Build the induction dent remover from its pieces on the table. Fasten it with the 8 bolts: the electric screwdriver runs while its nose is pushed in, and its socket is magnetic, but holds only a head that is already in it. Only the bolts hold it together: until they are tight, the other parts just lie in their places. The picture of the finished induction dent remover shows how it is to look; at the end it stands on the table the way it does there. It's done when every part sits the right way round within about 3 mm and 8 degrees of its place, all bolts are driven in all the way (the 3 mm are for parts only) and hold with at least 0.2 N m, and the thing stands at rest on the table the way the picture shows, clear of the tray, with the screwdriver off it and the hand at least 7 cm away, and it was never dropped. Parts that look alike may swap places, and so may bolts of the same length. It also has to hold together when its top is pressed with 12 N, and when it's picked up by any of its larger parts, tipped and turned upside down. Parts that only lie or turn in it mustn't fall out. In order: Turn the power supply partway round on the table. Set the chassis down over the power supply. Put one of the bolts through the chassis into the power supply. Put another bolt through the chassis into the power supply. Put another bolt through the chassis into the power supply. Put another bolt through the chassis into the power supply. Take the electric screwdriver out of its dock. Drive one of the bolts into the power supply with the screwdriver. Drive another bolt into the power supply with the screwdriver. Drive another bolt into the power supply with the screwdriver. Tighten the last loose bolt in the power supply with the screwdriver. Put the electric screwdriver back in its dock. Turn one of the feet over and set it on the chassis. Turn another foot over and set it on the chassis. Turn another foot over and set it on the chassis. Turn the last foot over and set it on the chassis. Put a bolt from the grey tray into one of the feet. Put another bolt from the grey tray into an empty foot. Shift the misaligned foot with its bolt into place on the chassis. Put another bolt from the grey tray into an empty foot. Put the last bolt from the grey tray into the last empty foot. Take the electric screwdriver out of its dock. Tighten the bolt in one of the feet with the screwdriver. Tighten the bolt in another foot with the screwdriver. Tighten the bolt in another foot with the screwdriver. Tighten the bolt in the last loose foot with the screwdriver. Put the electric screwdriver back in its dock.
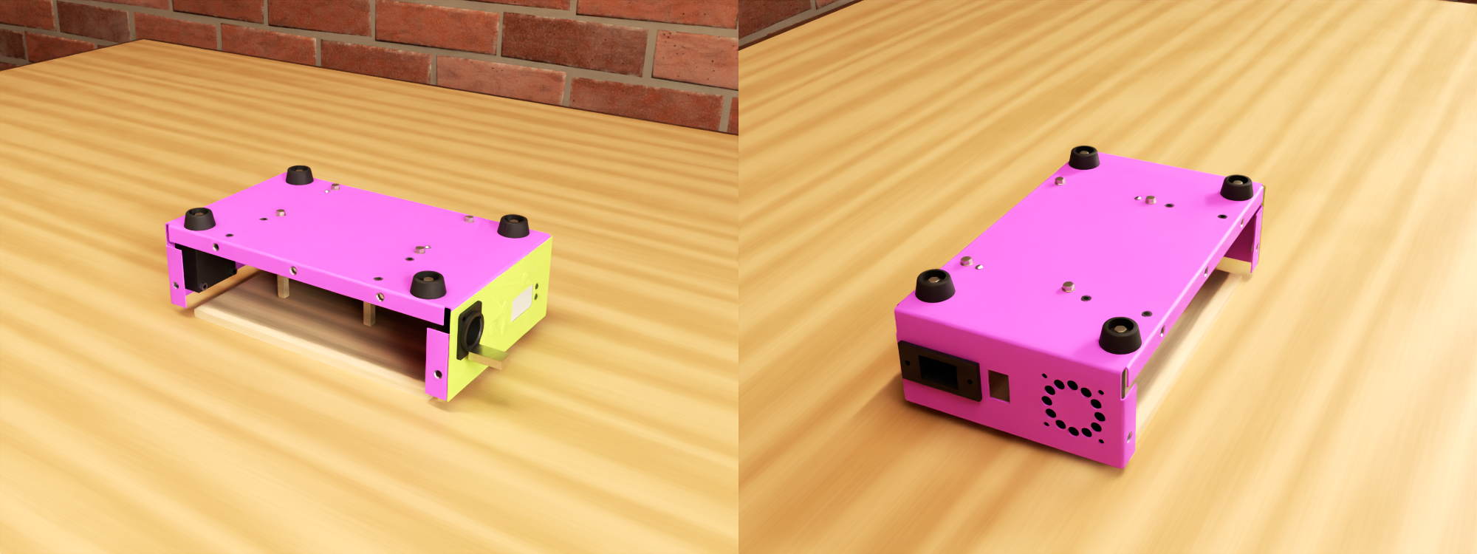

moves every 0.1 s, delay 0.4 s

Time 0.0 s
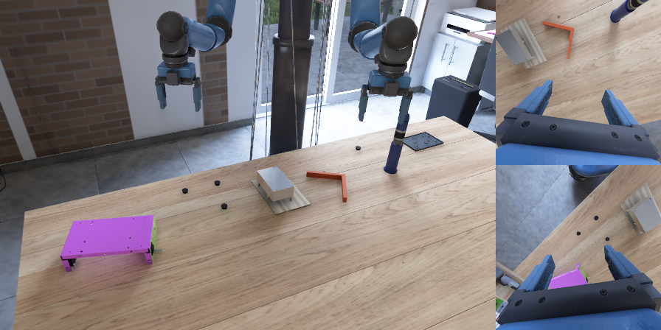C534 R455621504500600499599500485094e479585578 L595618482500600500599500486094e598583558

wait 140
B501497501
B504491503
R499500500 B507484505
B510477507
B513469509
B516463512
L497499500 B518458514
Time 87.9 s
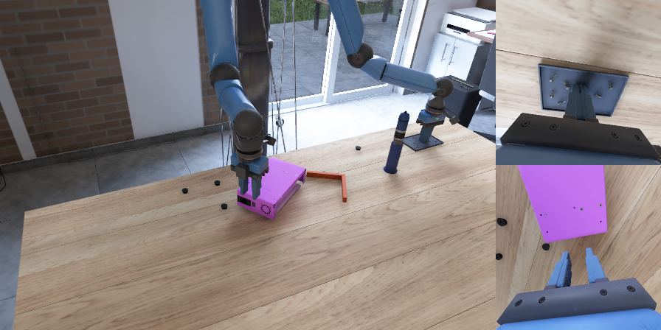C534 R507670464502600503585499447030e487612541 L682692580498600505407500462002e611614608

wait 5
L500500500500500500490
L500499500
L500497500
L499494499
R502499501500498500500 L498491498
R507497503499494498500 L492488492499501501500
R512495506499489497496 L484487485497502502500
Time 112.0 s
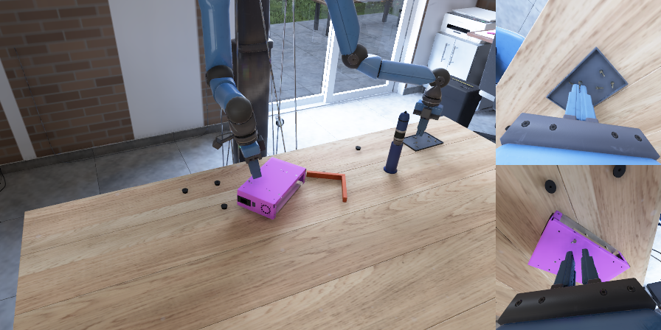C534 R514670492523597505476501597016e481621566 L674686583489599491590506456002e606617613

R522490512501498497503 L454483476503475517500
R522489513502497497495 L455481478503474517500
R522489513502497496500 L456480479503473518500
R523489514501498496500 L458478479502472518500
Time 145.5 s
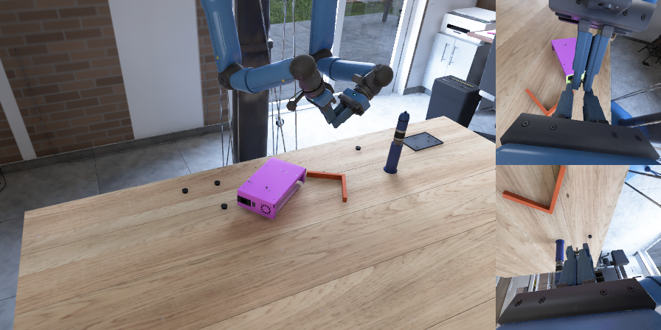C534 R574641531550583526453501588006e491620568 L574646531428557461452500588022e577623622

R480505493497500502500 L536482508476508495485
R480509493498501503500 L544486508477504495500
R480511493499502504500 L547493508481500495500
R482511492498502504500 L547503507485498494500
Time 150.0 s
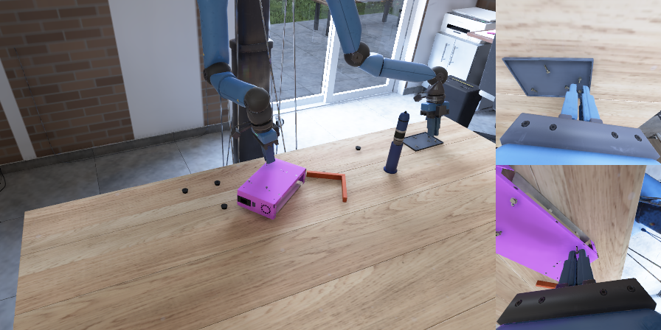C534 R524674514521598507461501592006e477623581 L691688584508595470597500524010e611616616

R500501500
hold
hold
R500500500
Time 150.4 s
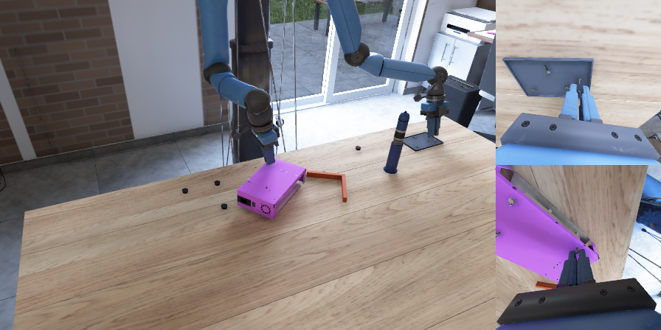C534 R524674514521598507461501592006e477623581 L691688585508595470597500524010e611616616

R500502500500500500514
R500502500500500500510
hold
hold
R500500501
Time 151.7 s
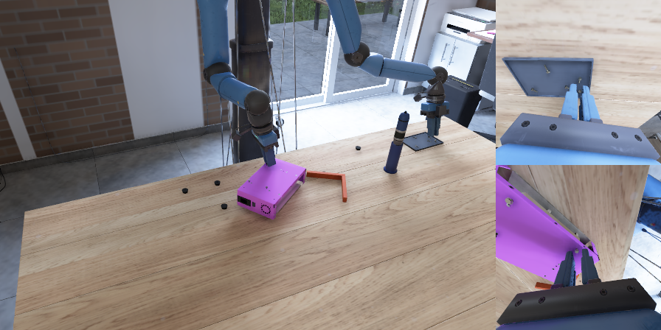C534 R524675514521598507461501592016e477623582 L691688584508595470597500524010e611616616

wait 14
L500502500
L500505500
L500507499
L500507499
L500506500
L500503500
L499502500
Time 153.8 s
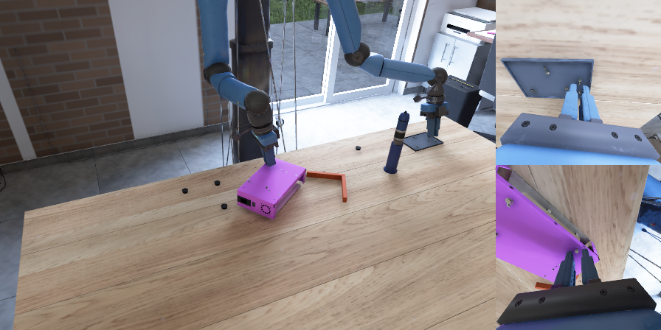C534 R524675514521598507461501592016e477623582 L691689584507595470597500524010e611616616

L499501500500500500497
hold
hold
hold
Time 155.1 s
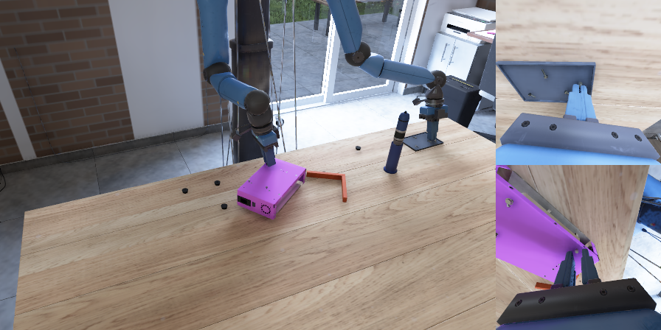C534 R524675514521598507461501592016e477623582 L691692584507595470597500524002e612615616

hold
hold
hold
hold
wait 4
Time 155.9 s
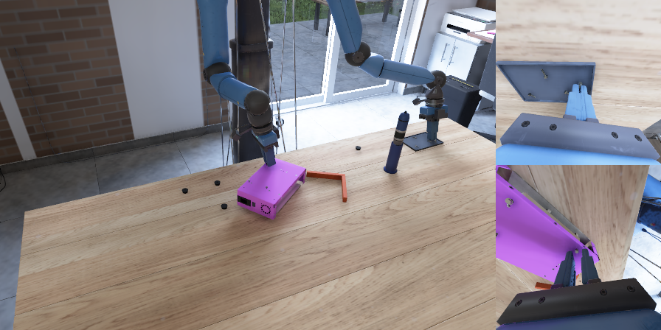C534 R524675514521598507461501592016e477623582 L691692584508595470597500524002e612615616

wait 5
L500501500500500500490
R499499500 L500500500
R499498499 L500498500
R500495499 L499495500500499501500
R501491500 L497491499
R504490501 L491490493501496503500
R508489502501500498500 L482491486501492507500
R513489502501499497500 L473492478501488511500
R516490503501499497503 L466493473501484513500
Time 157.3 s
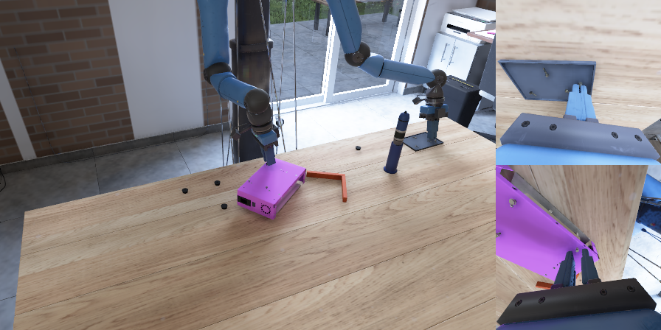C534 R524673514521598507461501592016e477623581 L690690584507595470597501525002e611616616

R517490503502499497500 L462493468499483514500
R516490503502499497500 L462491465497483514500
R516491504501499497500 L462490464496484513500
R517491504501500496496 L460489465495484513500
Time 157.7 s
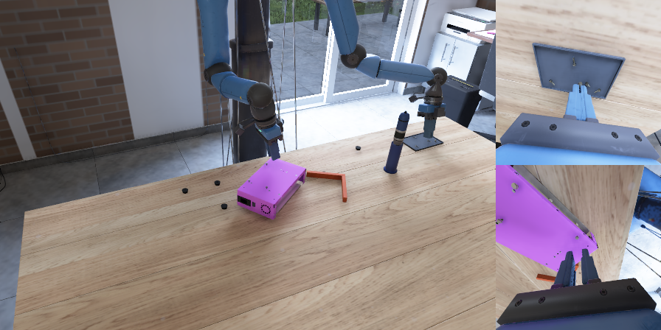C534 R529668515524597509461502592016e478623580 L679686575499596472589514543002e606617614

R517490505502500496500 L460487468497482515500
R517489506502499496500 L460484471499481517500
R519488506502499496500 L460480477501480518500
R521487506502499496505 L460476483503478520500
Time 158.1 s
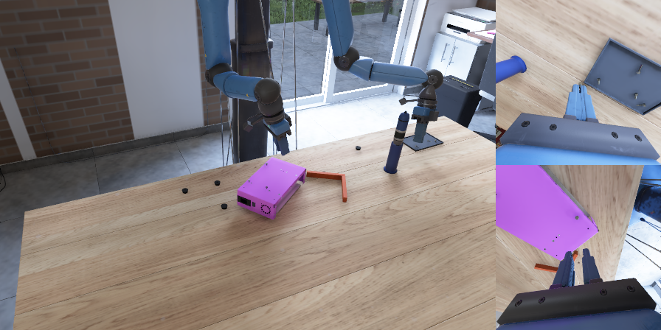C534 R537664517528595511460501592019e479623578 L662681559488593465571533563002e598619613

R521486506502498496500 L462470490505479520500
R522485506502499496500 L465464495505481519500
R519486505501499496500 L465462496502485519500
R516487505501499496500 L463461494500489518500
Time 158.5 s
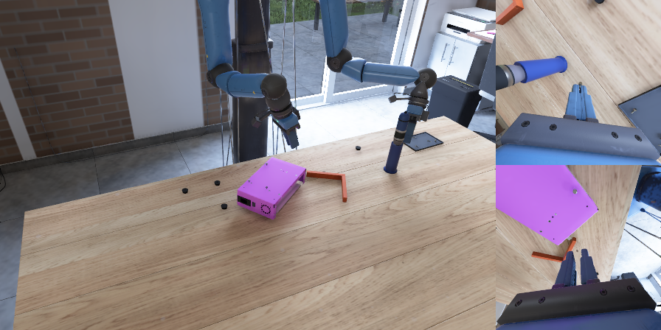C534 R545659520534593514459501591014e481622575 L645673548475588460536546581002e592621613

R515489505502499497500 L460464493500492516500
R515489505502499497500 L457468492499495515500
R515489504501499497500 L454474491499497516500
R514489504501499497500 L451480490500498516500
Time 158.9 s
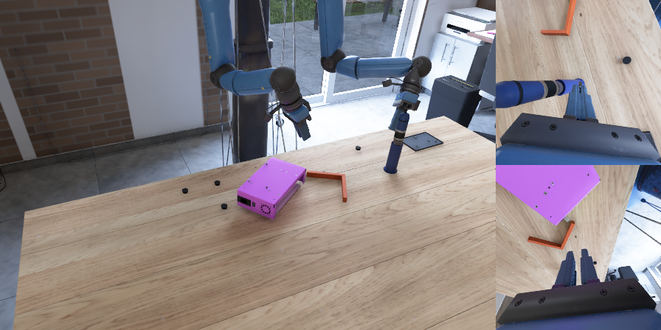C534 R554653522539591517457501590014e484622573 L629656545462581456502548588002e587622616

R513489505502500497500 L451489488503498515500
R514488505502500497500 L451497486506497515500
R515487506502499497500 L451503486509495516500
R516486507502498496500 L451508487512493516500
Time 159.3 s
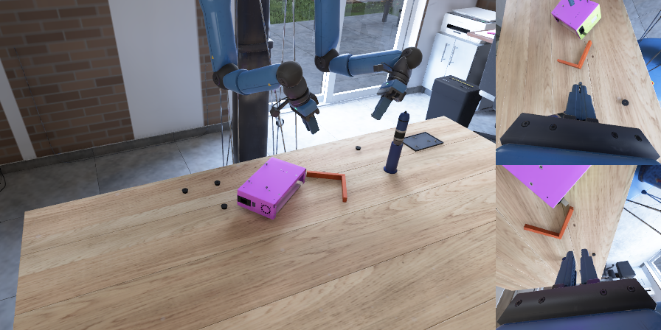C534 R560648524542589519456501590014e486621571 L611646541449572453487547587002e583622618

R517485508502499496500 L455509488515491516500
R517485508502499496500 L460506489517489516500
R514490507 L471503491514490513500
R510497505501499498500 L482501494510492509500
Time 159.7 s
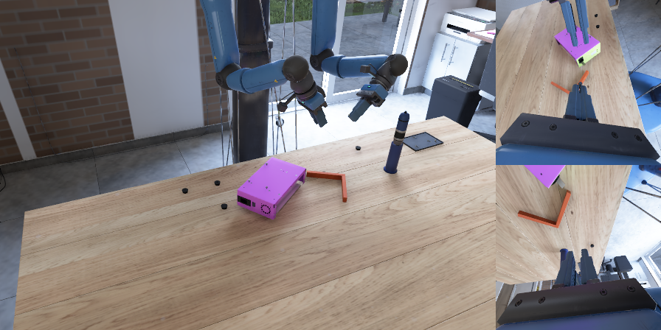C534 R567642527546586523455500589014e489621568 L587646534435563458470529591002e578623621

R506502503 L491499497505495505500
R502504501 L497499500
R500503500 L500499500500500501500
hold
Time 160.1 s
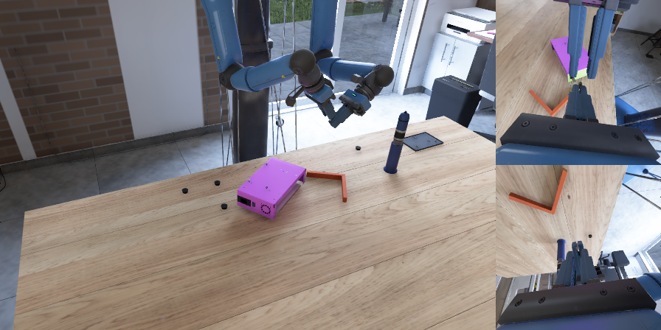C534 R573638530549584525454500589014e492620567 L574648530429558461455504589002e577623622

L500500500
hold
hold
hold
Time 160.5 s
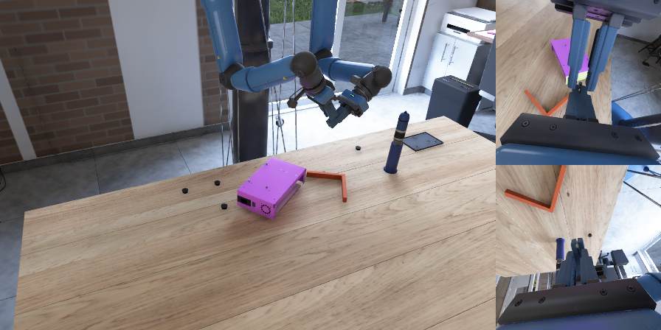C534 R574639531549583526453500588014e492620567 L573647530428557461452500588002e577623622

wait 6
R500500500
R499503500
R499505500
R499506501
R499505501
hold
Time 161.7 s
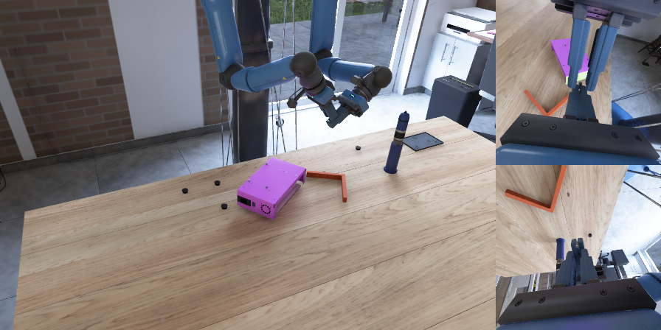C534 R574639531550583526453500588014e492620568 L573648530428557461452500588002e577623622

hold
R500500500500500500486
hold
hold
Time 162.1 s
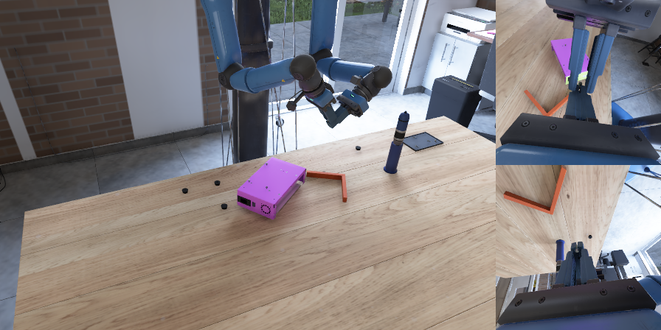C534 R573642531549583526453500588014e491620568 L573648530428557461452500588002e577623622

hold
hold
hold
hold
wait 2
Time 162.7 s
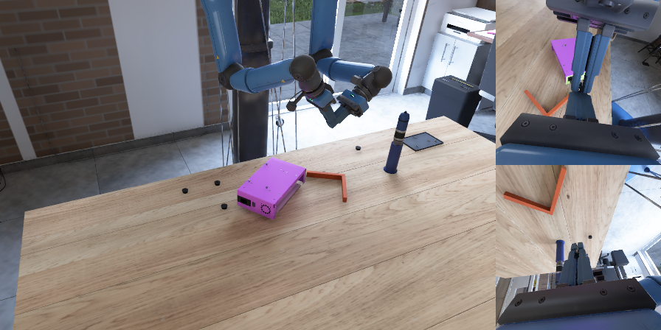C534 R573642531549583526453500588006e491620568 L573648530428557461452500588002e577623622

hold
hold
L500500500500500500520
hold
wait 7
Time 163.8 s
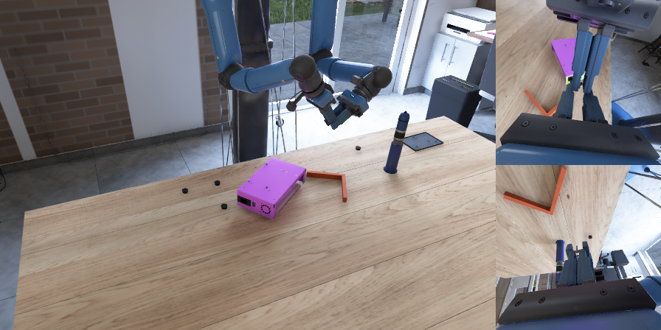C534 R573642531549583526453500588006e491620568 L573648530428557461452500588022e577623622

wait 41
R499499500 L502498501
R499497500 L503497502
R499496499 L506495504500500499500
R499495498 L510493506499502497503
R495498497 L515493506495505493500
R491502495500501501500 L520495506492509488522
R487507492 L524496507489513482500
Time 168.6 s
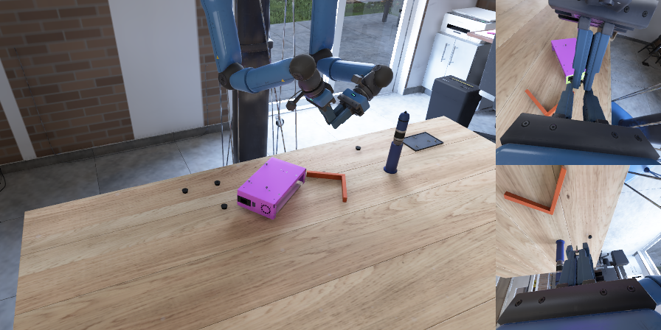C534 R573641531550583526453500588006e491620568 L574647530428557461452500588022e577623622

R483511489499501501500 L526497506486516477524
R481514488499501502500 L527498505485518475500
R481514487499501502500 L528498505485519475500
R480514487499502502500 L530497505486520475500
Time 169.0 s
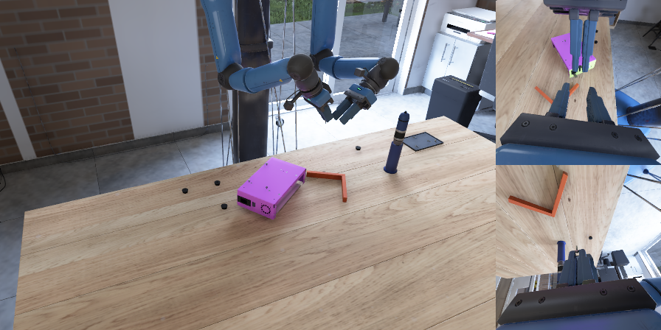C534 R570641529549583525454500589006e491620568 L581644533433564463463514592041e578623621

R480515487499502502500 L531495505487520474500
R481514487499501502500 L532494505487519474500
R481513486499501502500 L532494505488520475500
R481514486499502502500 L532495505489521475500
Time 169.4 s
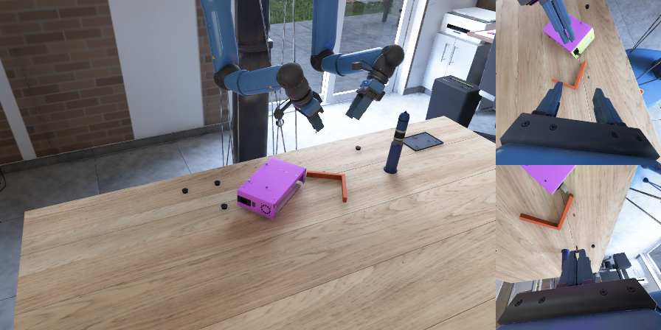C534 R561648522547585523456500590006e487621569 L595643537453580463506545589058e579623619

R481514486499502502500 L533494504489521474500
R480514487499501502500 L533492505490520473500
R480514487499501502500 L532490505492520473500
R479514487499502502500 L530490502494520473500
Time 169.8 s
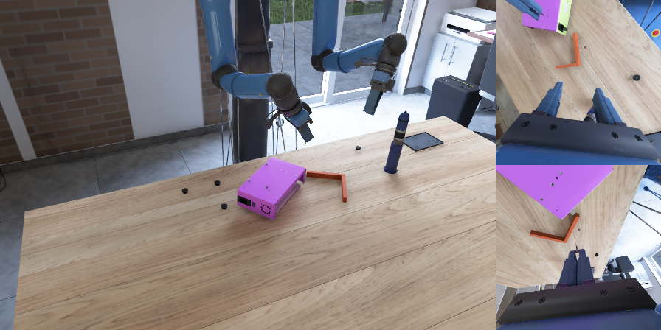C534 R553654516546586522458500591006e485621569 L608640539471587460545549574058e580623619

R479514487499502502500 L527490499496520473500
R482515489 L522493494498517477500
R486515492499501501500 L516498490499514483500
R491513495 L510504491499509490500
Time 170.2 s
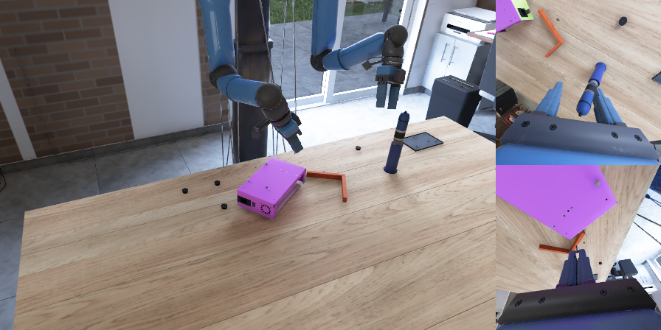C534 R545660510544588520459500591006e483621569 L622637541494589454582530548058e579623620

R496510498 L506508493500504495500
R499507501 L503508495
R500504501 L501506497
L500503499
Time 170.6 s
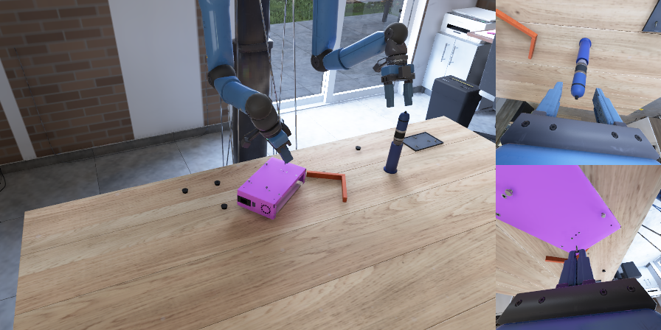C534 R537668506543589518461500592006e482621569 L631635538511587451597502524058e579623620

hold
hold
hold
R500500501
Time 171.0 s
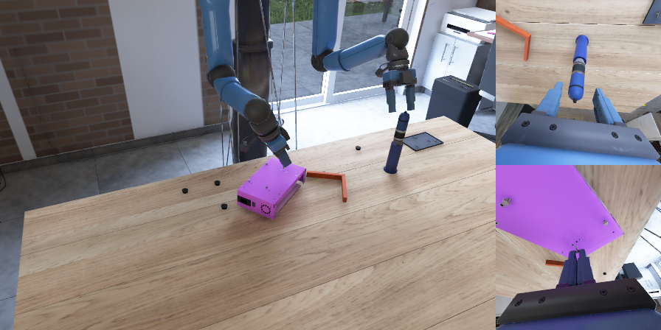C534 R537670506543589517461501592006e482622569 L632638537511587451597500523058e580623619

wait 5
R500502500
R500505500
R500506500
R500506500
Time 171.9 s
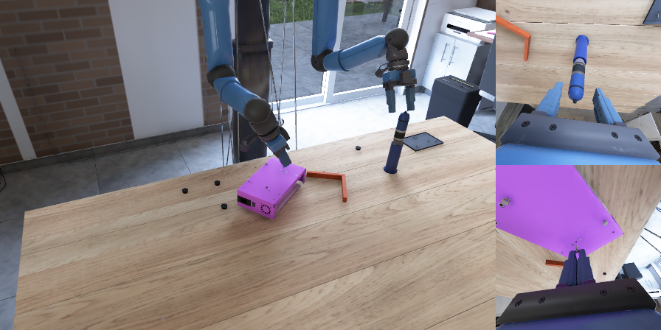C534 R537670506543589517461501592006e482622569 L632638537511587451597500523058e579623619

R500505500
R500503501
hold
hold
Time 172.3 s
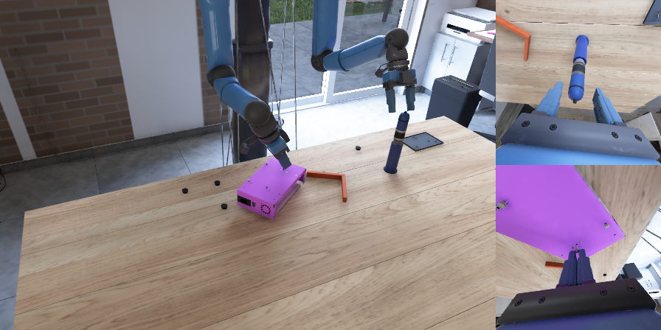C534 R537672506543589518461500592006e482622569 L632638537511587451597500523058e579623619

hold
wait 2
R500500500
R500502500
R500503500500500500514
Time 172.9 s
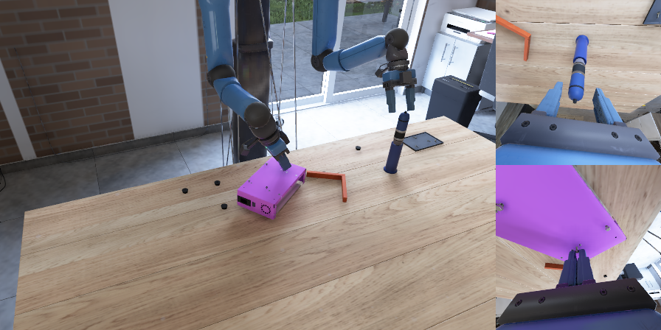C534 R537673506543589517461501592006e482622570 L632638537511587451597500523058e579623619

R500501500500500500510
hold
hold
hold
hold
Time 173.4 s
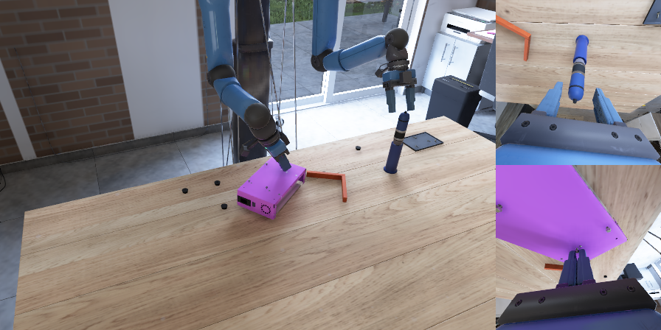C534 R537674506543589517461500592006e482622569 L632638537511587451597500523058e579623619

hold
hold
hold
hold
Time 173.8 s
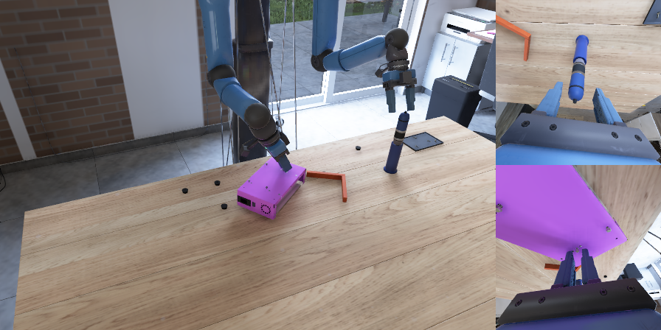C534 R537674506543589517461500592016e482622569 L632638537511587451597500523058e579623619

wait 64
L500500499
L501504496
L502509493
L502516489
L503521487
L503522487
L502521488
L500518489
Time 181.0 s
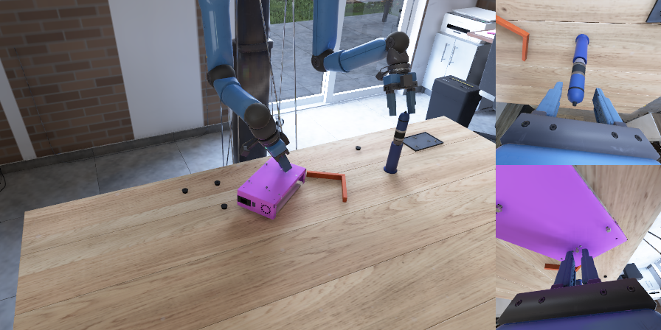C534 R537674506543589517461500592016e482622569 L633641535511587451597500523058e580623619

L500515491
L501510495
L501505498
L500502499
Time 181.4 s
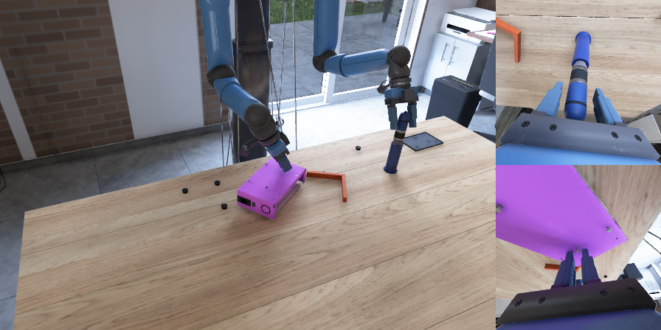C534 R537674506543589517461500592016e482622569 L634651529511587451597500523058e581622617

hold
hold
L500499500500500500460
L500500500500500500460
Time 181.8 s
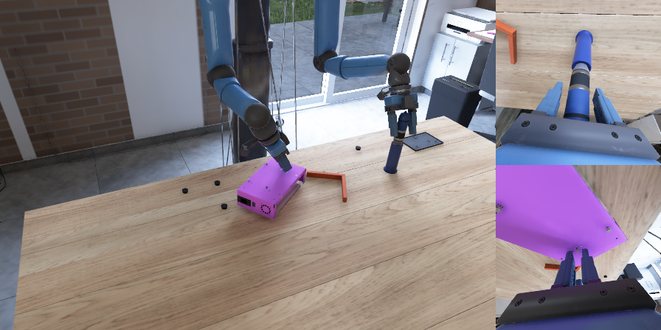C534 R537674506543589517461500592016e482622569 L634655526511587451597500523058e581622617

L500500500500500500460
hold
L500499500500500500460
L500499500500500500462
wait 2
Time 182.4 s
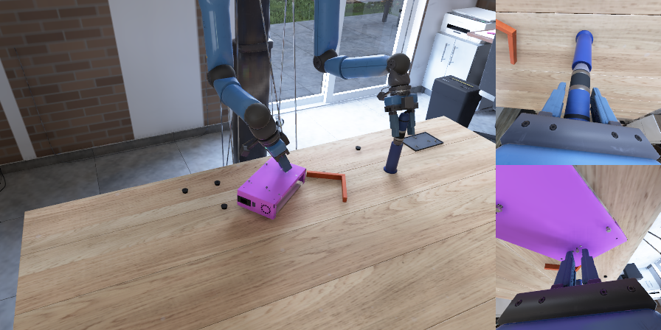C534 R537674506543589517461500592016e482622569 L634655526511587451597500523038e581622617

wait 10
L500497501
L500492501
L500486501
L500480501
L500473501
L500467500
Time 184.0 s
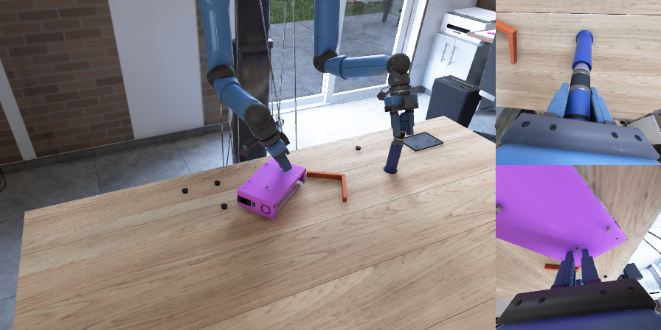C534 R537674506543589517461500592016e482622569 L634655526511587451597500523038e581622617

L501463500
L501462500
L500464500
L500470500
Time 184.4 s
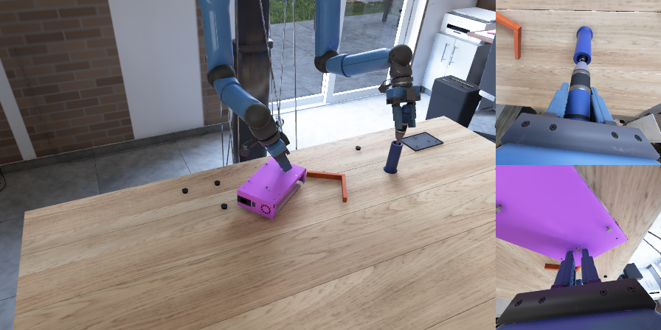C534 R537674506543589517461500592016e482622569 L634646527511587451597500523038e583622615

L500479499
L499487500
hold
hold
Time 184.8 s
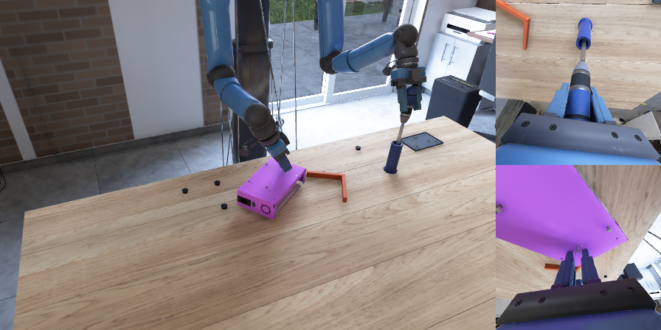C534 R537674506543589518461500592016e482622569 L635630527511587451597500524038e587621609

hold
hold
hold
hold
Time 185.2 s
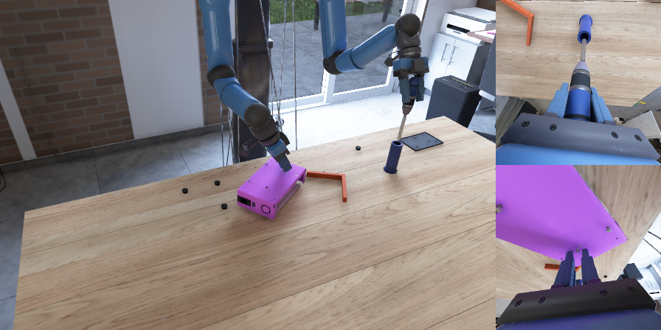C534 R537674506543589517461500592016e482622569 L635624526511587451597501523038e589620606

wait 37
R500498500
R500496501
R499493501 L499498500500501500500
R498490500 L497498499500502500500
R493489497500502500500 L487498494500504500500
R487490493500503499500 L475498486500509500500
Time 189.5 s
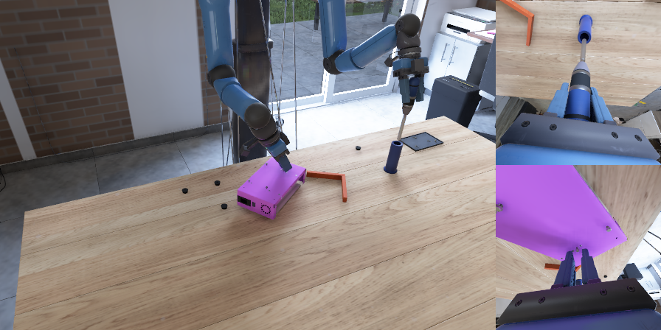C534 R537673506543589517461500592016e482622569 L635625526511587451597501523038e589620606

R482492491501504499500 L464498481501513500500
R479494491501505499500 L456498479501515500500
R477496492500506499500 L453499478501516500500
R477496493500506500500 L453500477501516501500
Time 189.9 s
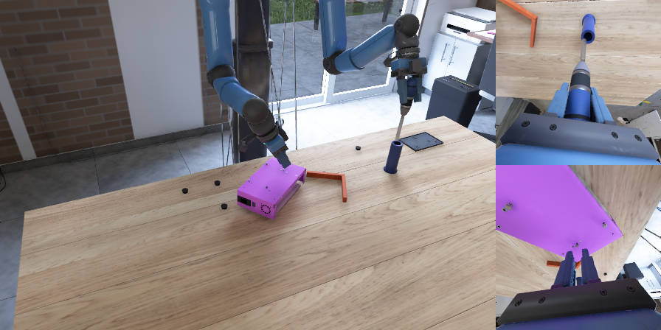C534 R535669505543589517463501593016e481622570 L631624524509587451598501518038e589620606

R478497493500506500500 L454502478500516501500
R478498493500506500500 L455504479500515501500
R478499494500506500500 L454504481500515501500
R477499494501506500500 L452505482500515501500
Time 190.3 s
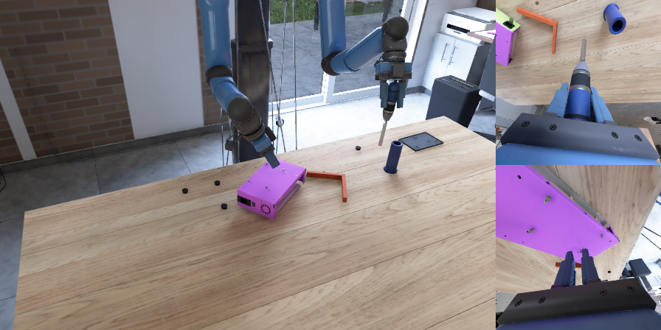C534 R525667501546588514471500596016e480622570 L612624514497587452600500495038e587620602

R475498494501506500500 L451505482500515501500
R474498493500506500500 L452504481500514500500
R474498493501506500500 L453502481500514500500
R474497493501506500500 L454501483500514500500
